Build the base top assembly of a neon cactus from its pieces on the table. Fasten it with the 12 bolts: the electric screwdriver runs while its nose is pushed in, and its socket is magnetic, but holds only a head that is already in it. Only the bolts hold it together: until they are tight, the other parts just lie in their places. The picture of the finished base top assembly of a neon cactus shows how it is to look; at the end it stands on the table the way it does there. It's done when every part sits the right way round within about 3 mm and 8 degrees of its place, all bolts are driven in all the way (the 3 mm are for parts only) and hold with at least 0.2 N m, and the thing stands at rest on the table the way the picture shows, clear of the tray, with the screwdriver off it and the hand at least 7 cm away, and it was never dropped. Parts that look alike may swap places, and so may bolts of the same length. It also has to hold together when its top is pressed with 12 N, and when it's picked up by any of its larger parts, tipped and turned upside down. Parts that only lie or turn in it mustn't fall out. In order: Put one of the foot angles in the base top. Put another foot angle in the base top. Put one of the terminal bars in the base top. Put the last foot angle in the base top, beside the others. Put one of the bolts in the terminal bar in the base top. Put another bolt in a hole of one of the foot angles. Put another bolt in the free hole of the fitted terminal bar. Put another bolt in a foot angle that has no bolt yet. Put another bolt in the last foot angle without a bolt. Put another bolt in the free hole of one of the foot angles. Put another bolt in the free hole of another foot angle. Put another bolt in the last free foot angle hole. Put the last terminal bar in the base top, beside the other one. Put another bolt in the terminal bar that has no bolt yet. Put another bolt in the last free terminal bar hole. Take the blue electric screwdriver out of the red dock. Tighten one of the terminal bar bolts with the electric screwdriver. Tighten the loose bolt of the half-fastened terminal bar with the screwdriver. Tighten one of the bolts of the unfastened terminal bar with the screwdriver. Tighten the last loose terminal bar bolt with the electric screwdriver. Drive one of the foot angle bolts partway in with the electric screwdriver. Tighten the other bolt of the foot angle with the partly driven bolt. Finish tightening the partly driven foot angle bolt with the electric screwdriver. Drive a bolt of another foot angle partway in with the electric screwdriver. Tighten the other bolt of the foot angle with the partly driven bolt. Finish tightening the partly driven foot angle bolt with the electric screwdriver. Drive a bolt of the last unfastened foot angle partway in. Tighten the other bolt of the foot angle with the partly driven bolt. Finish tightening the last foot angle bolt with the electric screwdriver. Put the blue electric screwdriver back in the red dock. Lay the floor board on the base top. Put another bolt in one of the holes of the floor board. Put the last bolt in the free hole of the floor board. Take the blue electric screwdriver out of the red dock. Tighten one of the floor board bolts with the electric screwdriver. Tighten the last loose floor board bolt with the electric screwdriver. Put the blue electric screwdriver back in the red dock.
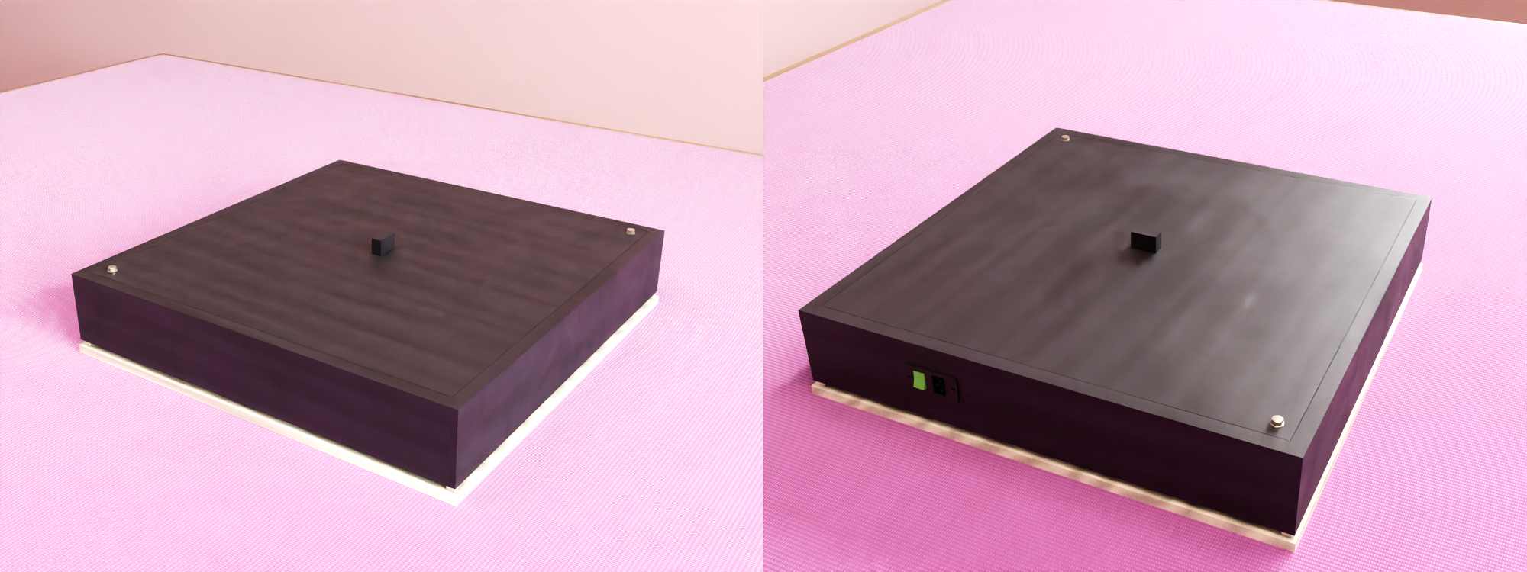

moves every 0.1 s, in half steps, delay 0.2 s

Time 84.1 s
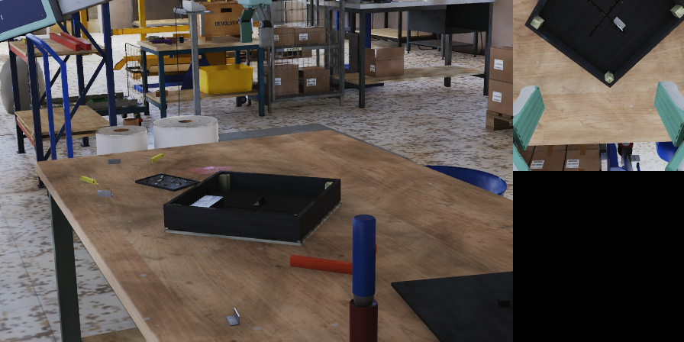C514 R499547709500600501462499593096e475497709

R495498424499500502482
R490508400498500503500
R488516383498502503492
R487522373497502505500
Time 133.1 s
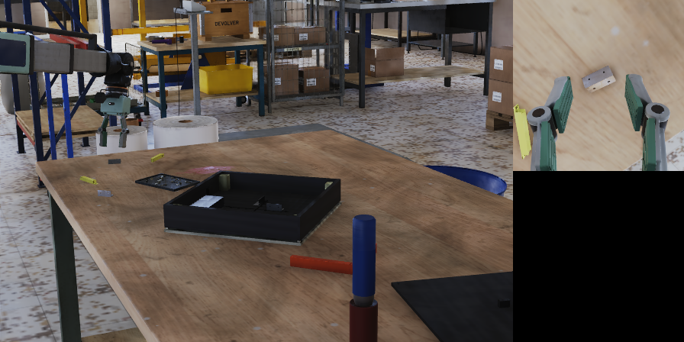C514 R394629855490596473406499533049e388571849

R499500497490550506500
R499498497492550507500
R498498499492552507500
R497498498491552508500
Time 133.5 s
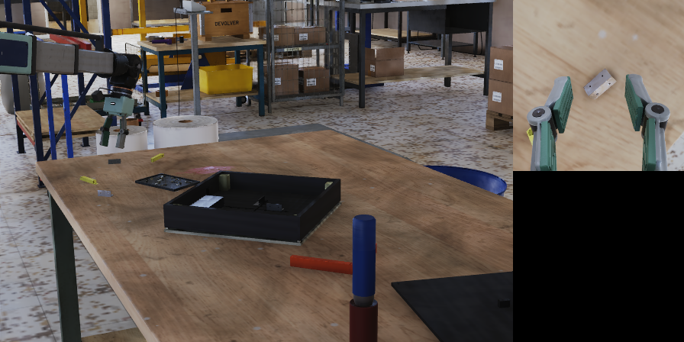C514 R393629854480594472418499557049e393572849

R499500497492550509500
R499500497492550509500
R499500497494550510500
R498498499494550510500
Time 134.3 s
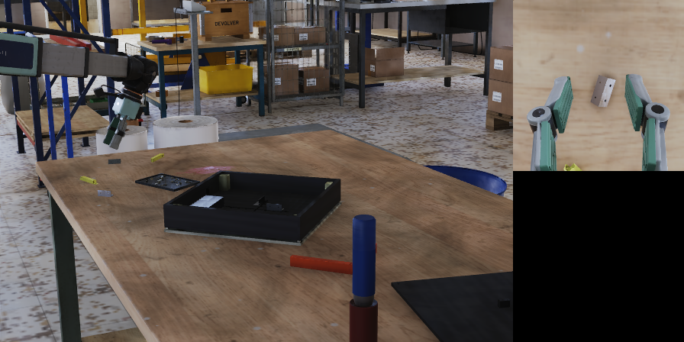C514 R393629854458589481458499591049e404574845

R501500498499550511500
R498500499499550511500
R498500499500550512500
R500500500500552512500
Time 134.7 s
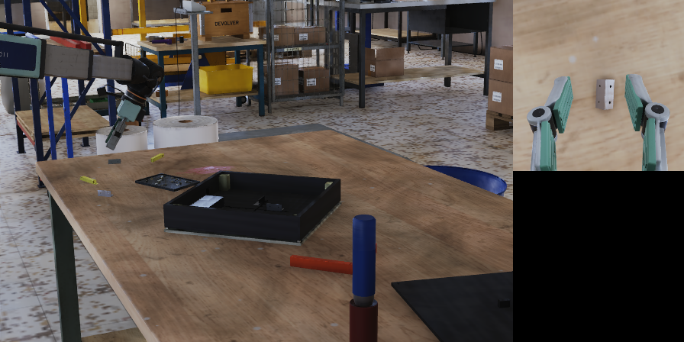C514 R393629854449586492484500599049e408575839

R500500500500552512500
R500500500500550512500
R500500500502550513500
R500500500503550511500
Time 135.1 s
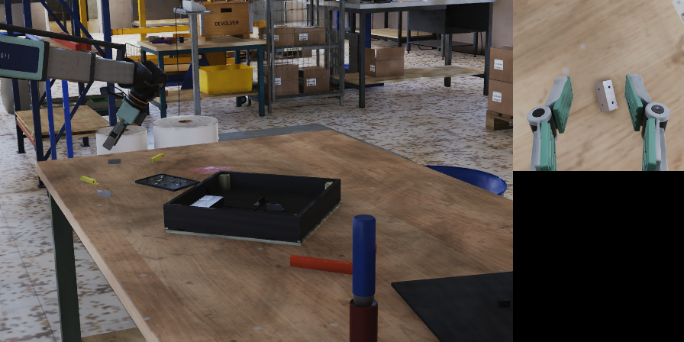C514 R392629854444582506511500599049e410577832

R500498500505550512500
R502498501506550510500
R502498501506550510500
R500500500506550510500
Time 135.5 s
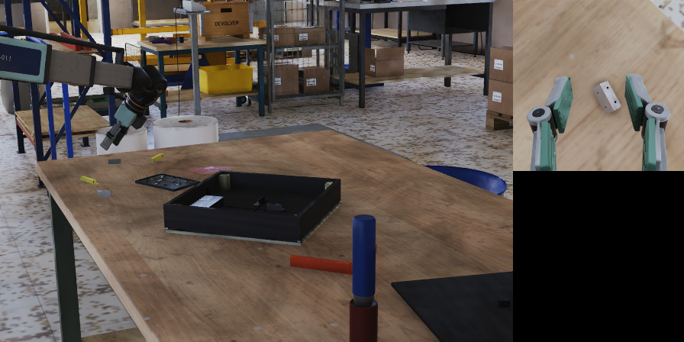C514 R392629854443579523536500593049e411578823

R500500500506550510500
R501502498507552508500
R503500499508552509500
R504500498509552508500
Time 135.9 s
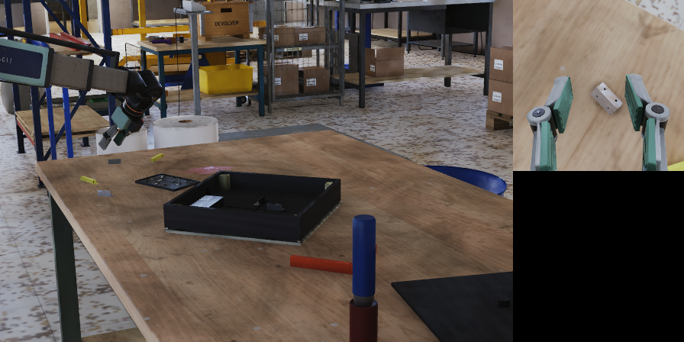C514 R392629854446575537557500582049e409580814

R504500498509550508500
R503502499509550508500
R503500499510550506500
R503502499510550506500
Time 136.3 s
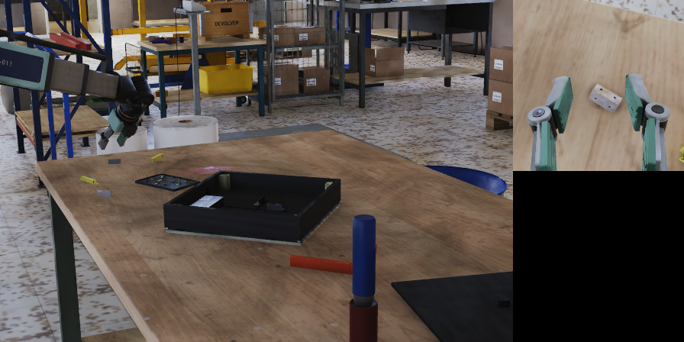C514 R393629854456570556579500561049e404581805

R503502499510550503500
R504502500510550503500
R504502500510548503500
R504502498510544503500
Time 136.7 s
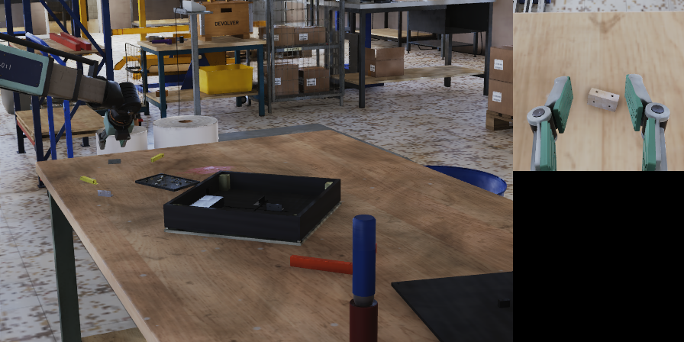C514 R393629854471566569592500539049e396583797

R502504497508534502500
R502504497506526501500
R501510498
R502514501503510499500
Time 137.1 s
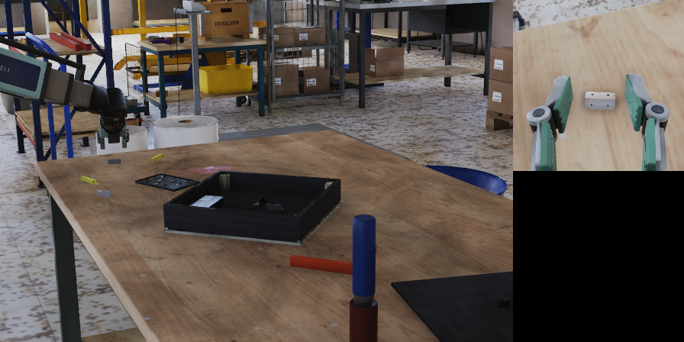C514 R394630854485563576598501519049e389585792

R502514501
R500512500
hold
hold
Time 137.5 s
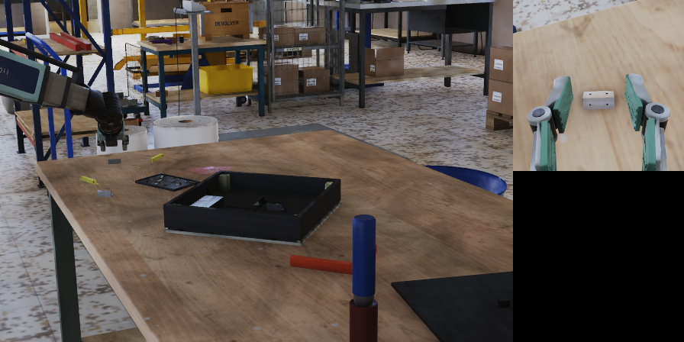C514 R394631854490561578599501512049e386587791

R500502500
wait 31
R500502500
R500512500
R498522499
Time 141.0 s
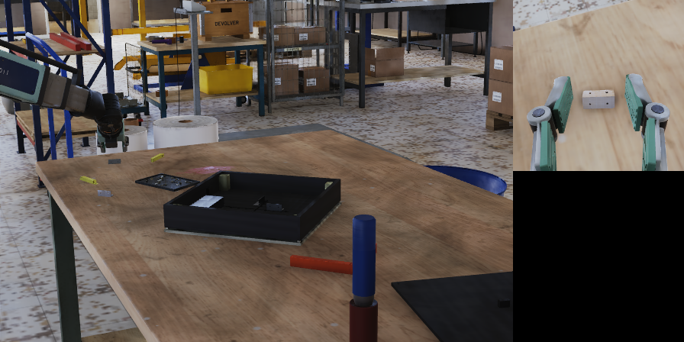C514 R394632854491561579599500511049e386588791

R498530499500498500500
R497534501
R499530502
R500526500
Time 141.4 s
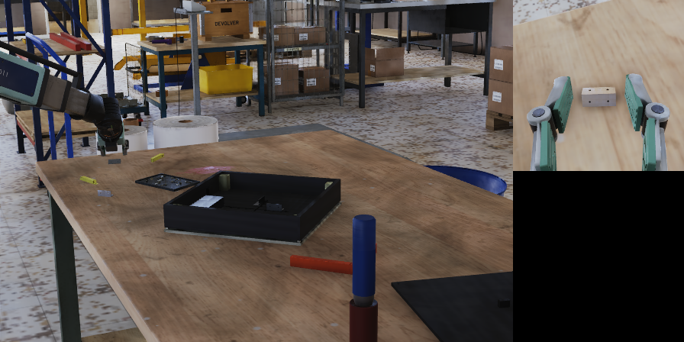C514 R394635854490561579599500512049e386590791

R500520500
hold
R500508500
hold
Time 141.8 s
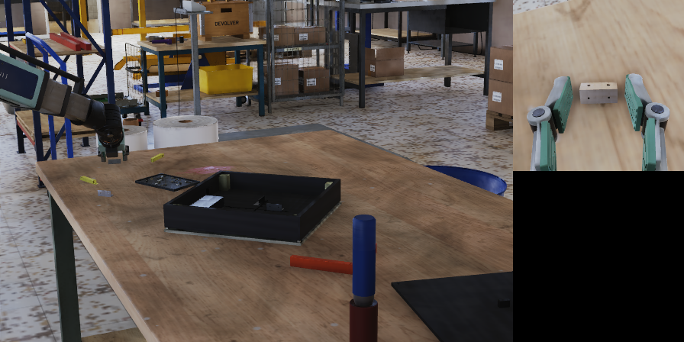C514 R394639854490561579599500512049e386594791

hold
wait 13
R500500500498500499460
R500500500498500499460
R500500500500500500460
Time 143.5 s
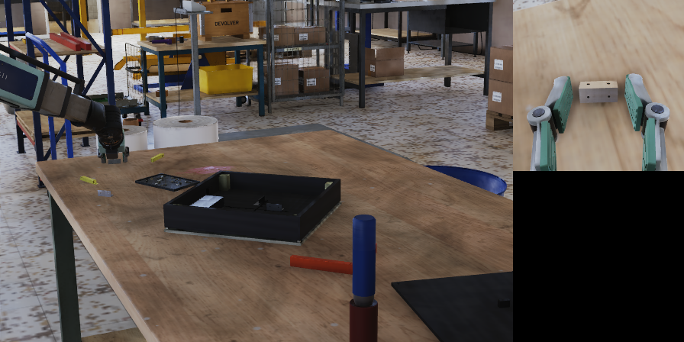C514 R394640854490561578599500512049e386595791

R500500500500500500465
hold
hold
hold
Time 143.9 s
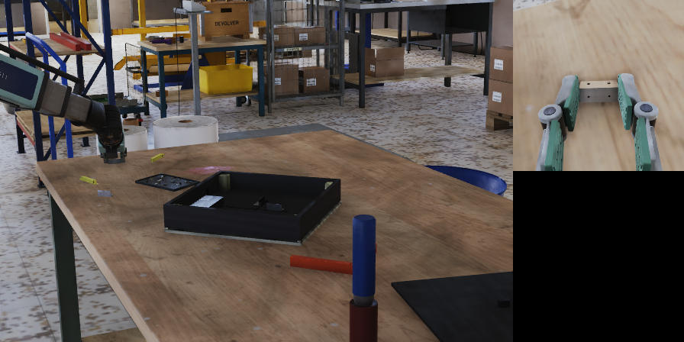C514 R394640854490562578599500512035e386594791

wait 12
R500500500496500500500
R499498502489500499500
R500496504480500498500
R499494506470500497500
R498492508461500496500
R500492509457500494500
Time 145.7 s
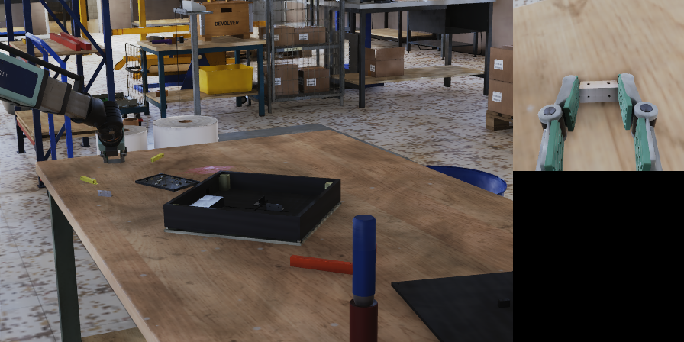C514 R394640854490566574599500512035e386593793

R500494509455500495500
R500494509453502494500
R500494509453502494500
R501494510453502494500
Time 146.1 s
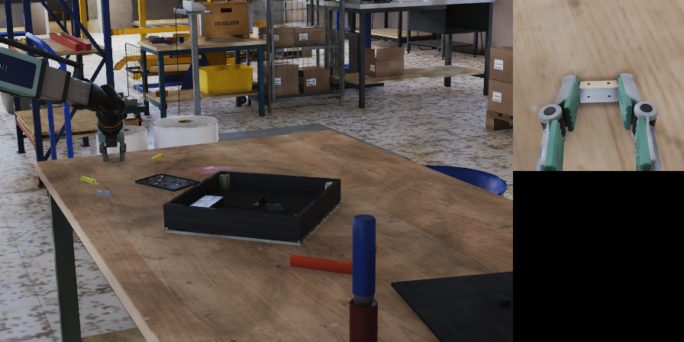C514 R393639855492581558599501513035e385585801

R501496510453500494500
R501496510453500494500
R499498511453500494500
R499498511454500492500
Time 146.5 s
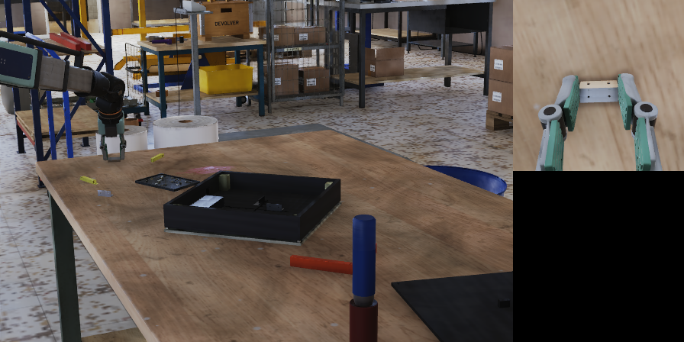C514 R393638857494593536599501512035e385579814

R499498511454500492500
R500500512453500494500
R499500511453500494500
R500500512455500495500
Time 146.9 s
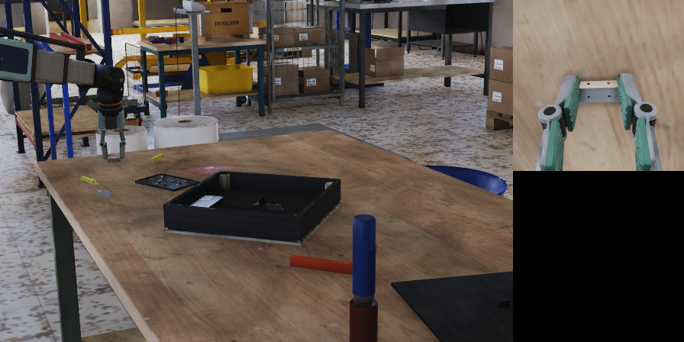C514 R393638858498599512599501512035e384576828

R499502511455500495500
R499502511455500495500
R499504511453500494500
R499504511453500494500
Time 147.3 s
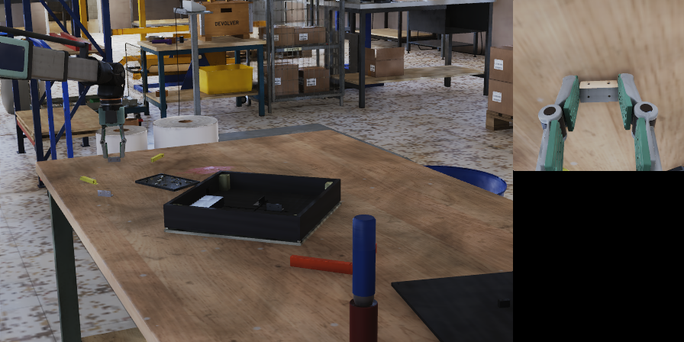C514 R393638860501599488599501512035e383576843

R499506511453500494500
R500506509453500494500
R500506509457502494500
R498506508464502495500
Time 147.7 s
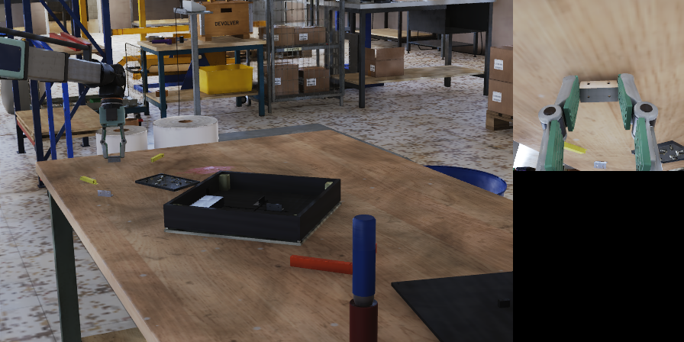C514 R393639862504593464599501512035e382579857

R499506506474500497500
hold
R499502502494500499514
hold
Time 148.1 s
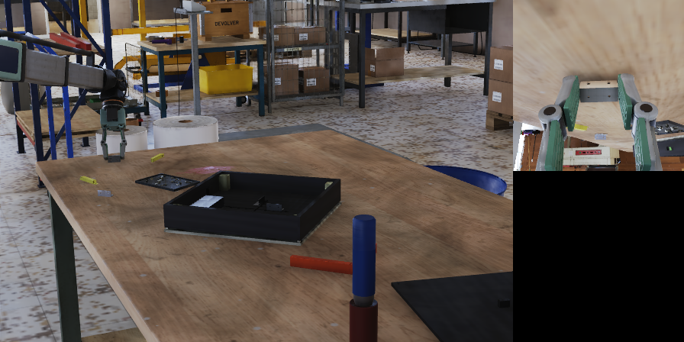C514 R392640863506584447599501511035e381585869

R500502500500500500500
hold
hold
hold
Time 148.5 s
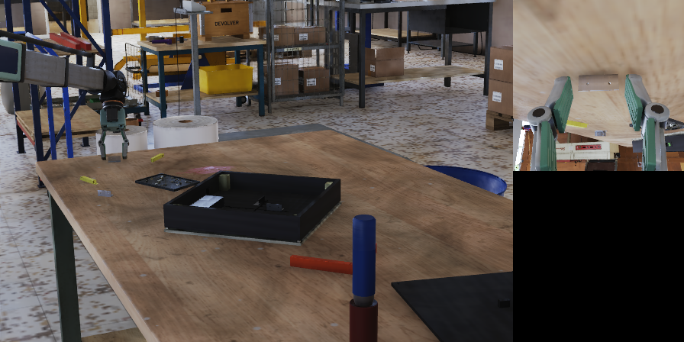C514 R392640863506584445599500511049e381586871

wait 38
R500498500506500501500
R501498498512502502500
R501496498523504504500
R500498496532506504500
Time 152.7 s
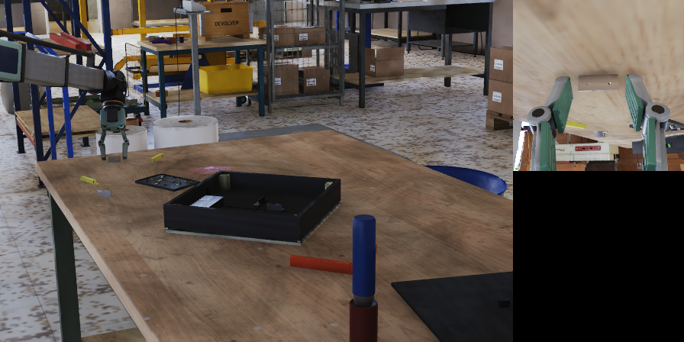C514 R392640863506584446599501511050e381586871

R500498496537506503500
R501500494542506503500
R500500496544506504500
R500502496544508504500
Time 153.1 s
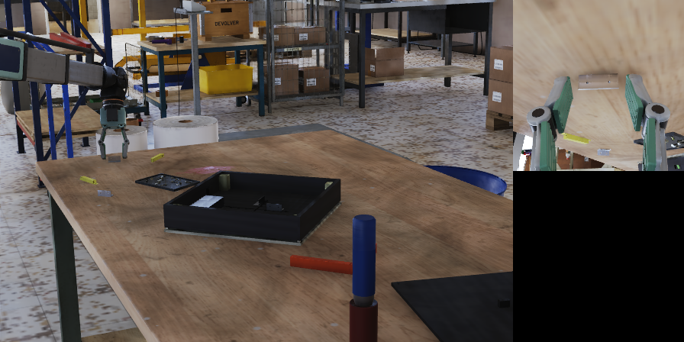C514 R392640862503591458600501509050e382582863

R501502494545508502500
R501504494543508501500
R498506495538506501500
R498506495531506502500
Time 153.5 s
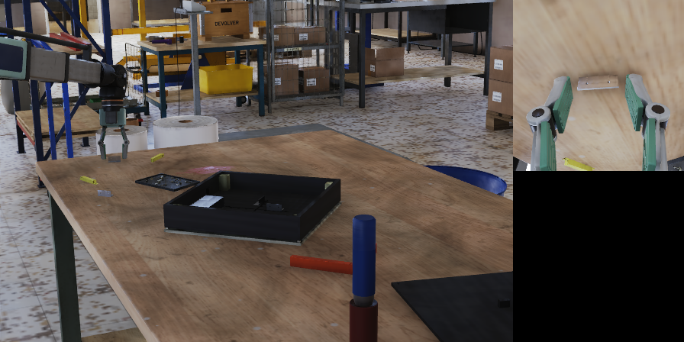C514 R393640861500598482600501505050e383579851

R499504497522504501500
R501502498
hold
hold
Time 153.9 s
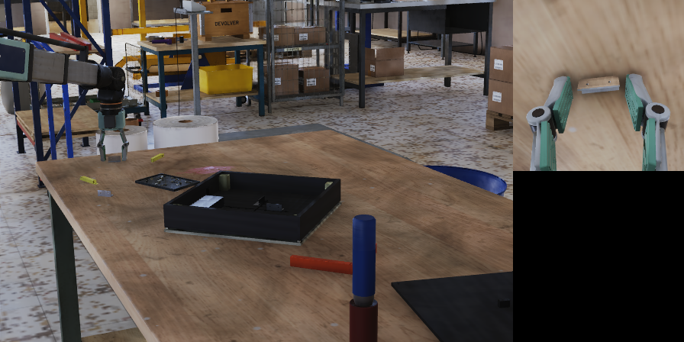C514 R393641861499600498600501502050e383578840

hold
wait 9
R500500500500500500460
R500500500500500500460
R500500500500500500460
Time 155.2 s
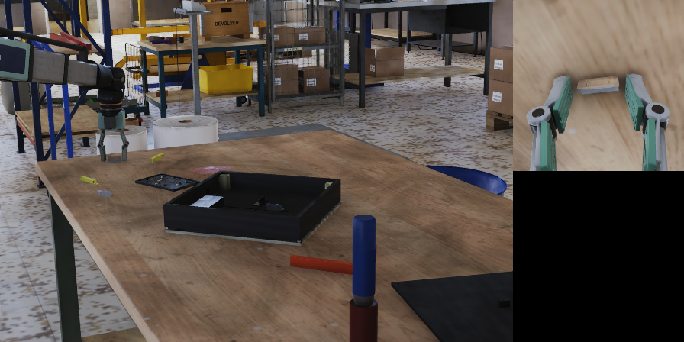C514 R393641861499600500600501502050e383578838

R500500500500500500460
R500500500500500500490
R500500500500500500490
R500500500500500500490
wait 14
R500496500
R500490500
R500480500
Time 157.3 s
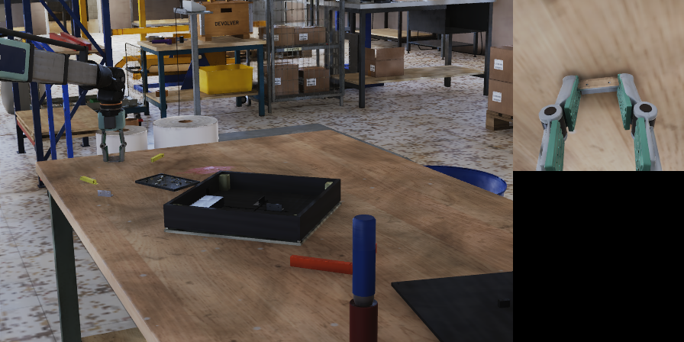C514 R393641861499600500600501502035e383578838

R500470500
R504456493500496500500
R510440483500490500500
R523430463500478500500
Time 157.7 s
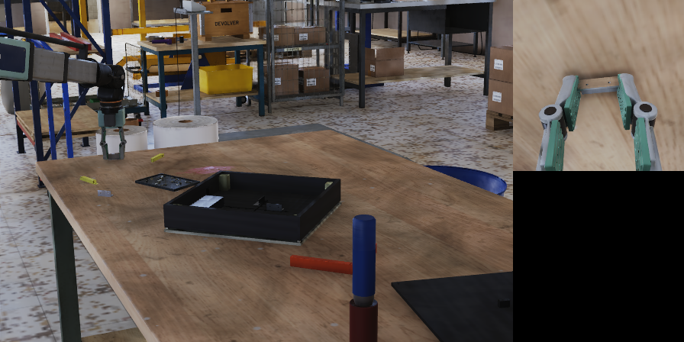C514 R393639861499600500600501502035e383576838

R538426441500466500500
R551432423500456500500
R559444412500452500500
R561454408500450500500
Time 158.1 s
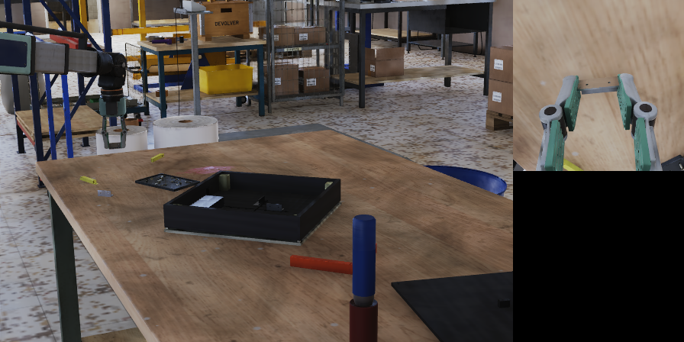C514 R395629856499600500599501511035e385568834

R561464408498448499500
R562470411498448499500
R562474411498448499500
R562476411500448500500
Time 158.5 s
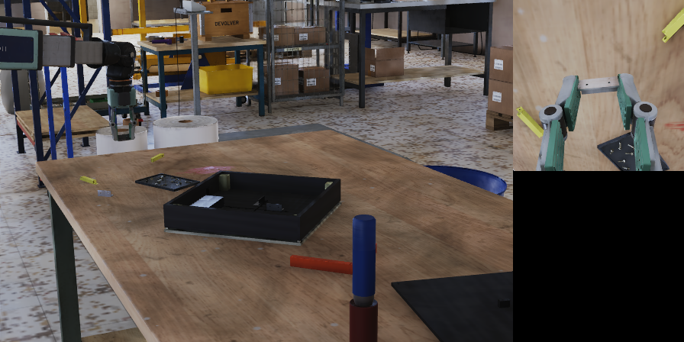C514 R404621843499600501593501536035e392561821

R563478409500448500500
R562480406500448500500
R561482408500448500500
R561484408500448500500
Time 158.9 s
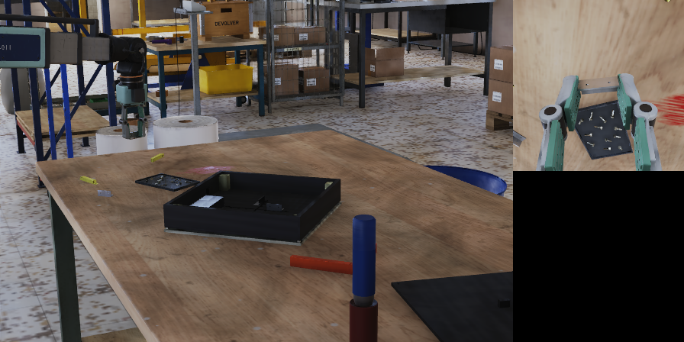C514 R413617831499600500582501558035e400557809

R560484410498448499500
R560484410498448499500
R561484408499448497500
R563488409500448500500
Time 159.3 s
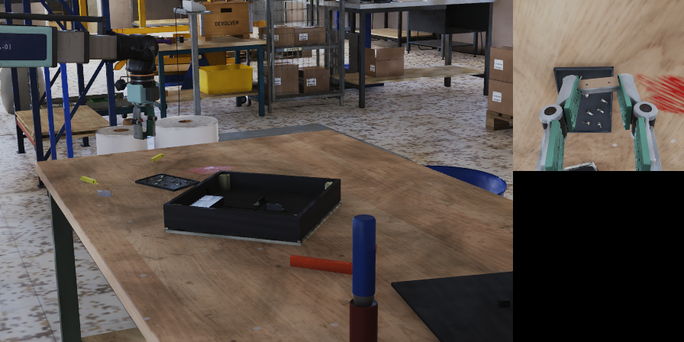C514 R423614815499600501560500580035e407555797

R566492408500448500500
R565496410500448500500
R563496409498448499500
R563496409498448499500
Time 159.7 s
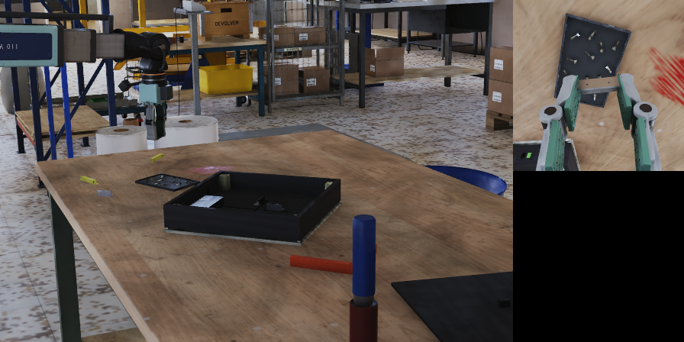C514 R433612801499600501536500593035e415553785

R561498408498448499500
R561498408500448500500
R560500410500448500500
R561500408500448500500
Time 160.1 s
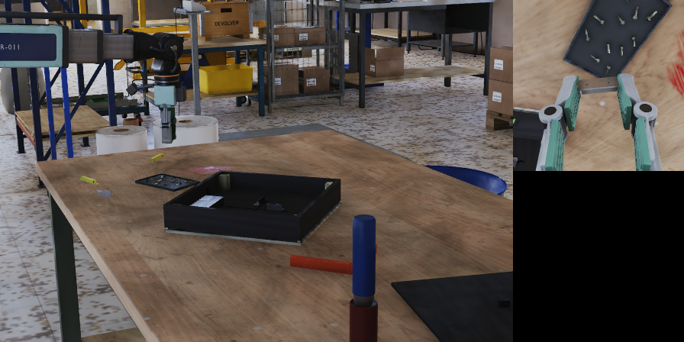C514 R443612787499600500509500600035e423553773

R563500409498448499500
R564502407498448499500
R563502409500448500500
R562506411500448500500
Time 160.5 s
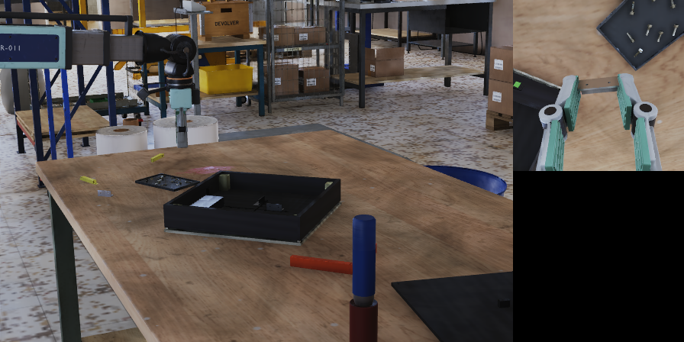C514 R452612773499600501482499598035e431553762

R561508413500448500500
R561510413498448499500
R561510408498448499500
R562510406498448499500
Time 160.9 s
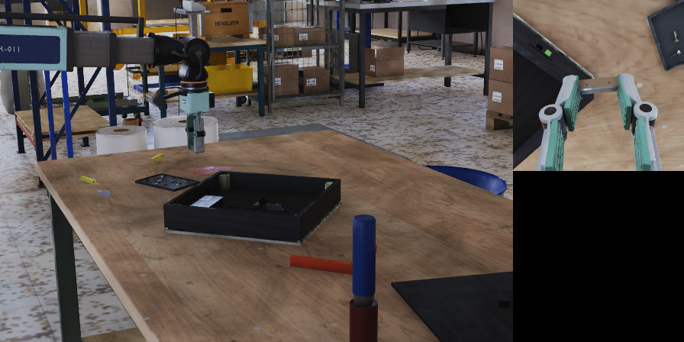C514 R461612761499600501459499591035e439553750

R562510406500448500500
R562514406500448500500
R563516409500448500500
R563522409500450500500
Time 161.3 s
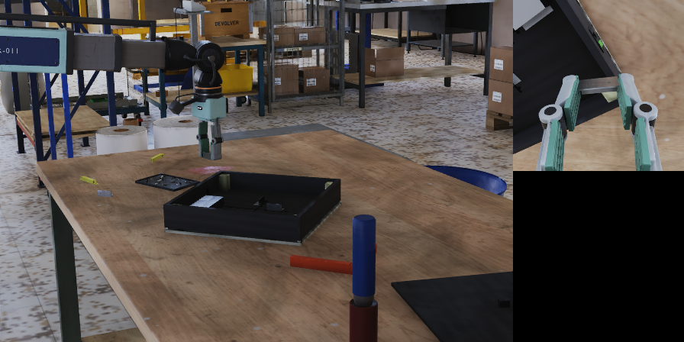C514 R471614745499600501433499574035e448554739

R563526409498450499500
R557538415498452499500
R550550425498458499500
R535556446500468500500
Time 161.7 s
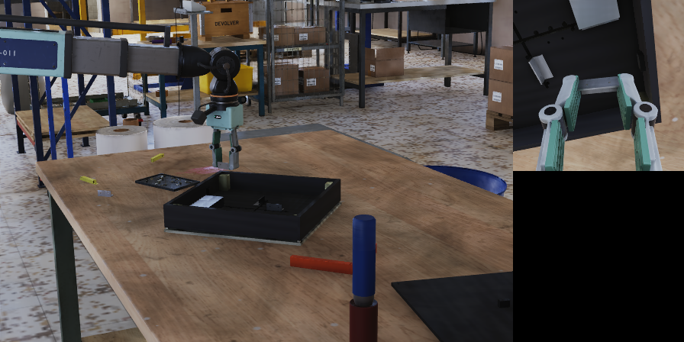C514 R480616733499600501417499556035e457557727

R521556466
R511546485
R503536495
R501524498
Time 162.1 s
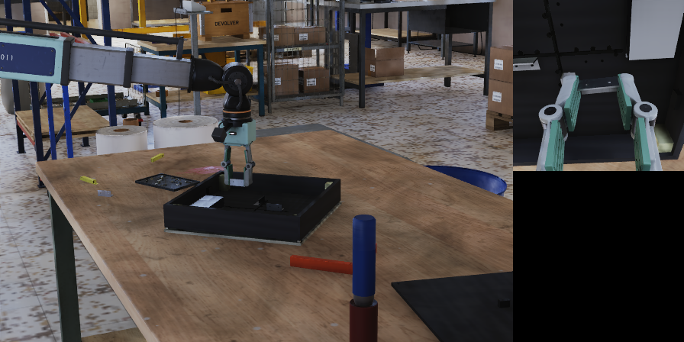C514 R487624722499600501407499537035e463564720

R500516500
R500510500
hold
hold
